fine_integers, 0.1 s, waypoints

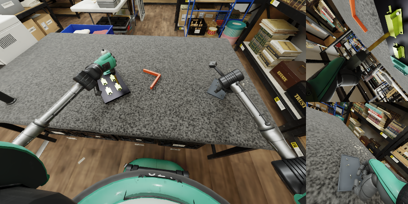R 567 -324 30, 16 4 -99, 56 -83 6, 3, tips 18 34 107, 18 60 108, 6 43 74, -10 40 66, -22 39 60. L 622 317 175, 86 51 -7, -50 86 9, 0, tips 34 -64 103, 21 -39 66, 6 -38 66, -9 -34 62, -22 -33 59. Base. Camera 135 8 508, 55 7 -83, 10 -99 -2
56661,-32371,3050,29781,9241,2638,260,1753,3403,10668,1844,5993,10764,649,4333,7435,-971,3987,6609,-2156,3872,5976,62170,31698,17505,-3662,16215,4823,0,3449,-6429,10267,2078,-3944,6581,550,-3823,6596,-942,-3432,6170,-2227,-3262,5874,0,0,0

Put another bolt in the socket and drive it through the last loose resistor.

56145,-32244,2661,30915,1262,4127,244,1767,3555,10569,1840,5937,10753,647,4336,7447,-973,3990,6623,-2138,3866,5970,62201,31787,16914,-3564,16133,4937,0,3398,-6531,10200,2201,-4753,5788,524,-4547,5817,-1010,-4125,5475,-2238,-4170,4691,20,-61,0
